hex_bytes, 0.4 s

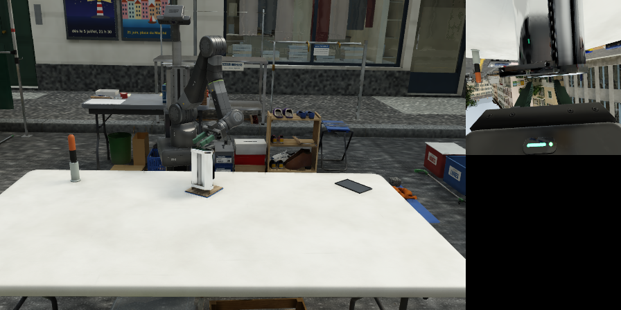R -139 528 1802, -69 35 -64, 68 0 -73, 43. Base. Camera 1518, 1 31 95, 100 -2 0

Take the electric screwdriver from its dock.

8417EE6238059427EF96D800800800
